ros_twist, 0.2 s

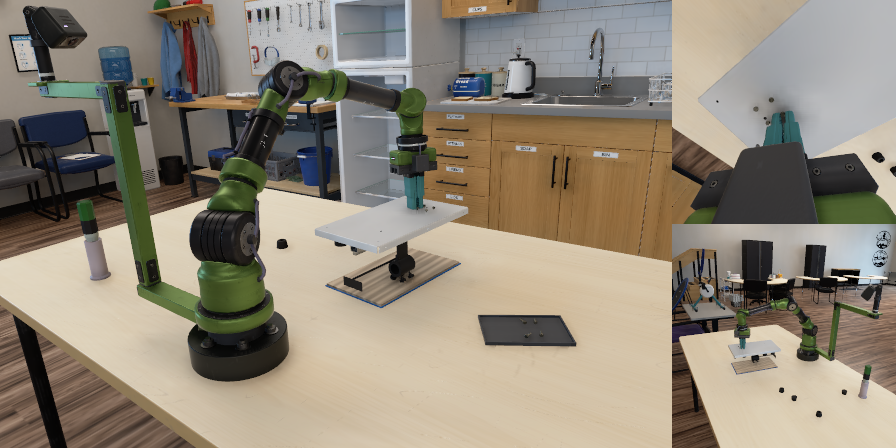R 496 -46 910, -4 -6 -100, -86 50 0, 6. Camera -481 -666 1258, 71 63 -32, 65 -76 -6

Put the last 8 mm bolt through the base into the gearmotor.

twist: {linear: {x: 0.000, y: 0.002, z: -0.006}, angular: {x: 0.00, y: 0.00, z: 0.00}}
gripper: {position: 0.005}
